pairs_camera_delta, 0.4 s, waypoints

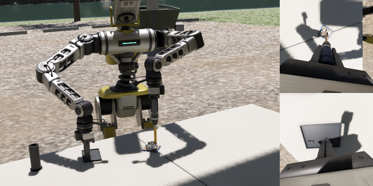R -228 267 1495, 3 96 27, 38 24 -89, 2. L 65 78 1528, 4 96 28, 5 -28 96, 33. Base. Camera 1435, -3 -96 -27

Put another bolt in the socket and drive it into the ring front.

R: position x=+0 y=+3 z=+1 rotation rx=+0.1 ry=-0.1 rz=+0.1 grip=-2 | L: position x=+0 y=+4 z=+1 rotation rx=-0.2 ry=+0.0 rz=+0.1 grip=-33 | base forward=+0 left=+0 turn_left=+0.0
